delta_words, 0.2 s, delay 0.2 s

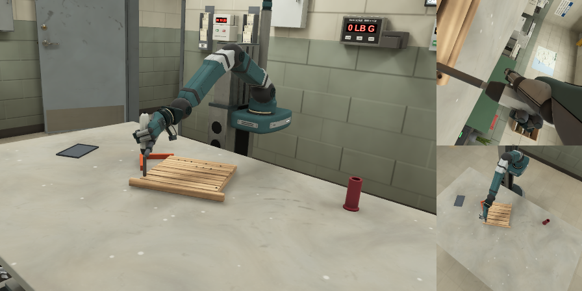R -263 352 1145, -89 36 -29, 26 -11 -96, 0, tips 65 96 79, 21 32 68, 4 34 61. Base. Camera 501, 2 29 96, 100 -6 0

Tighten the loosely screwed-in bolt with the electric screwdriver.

R left 2 down 6 away 2 tipaway 0t500500501i501502495m501504493 B500500500
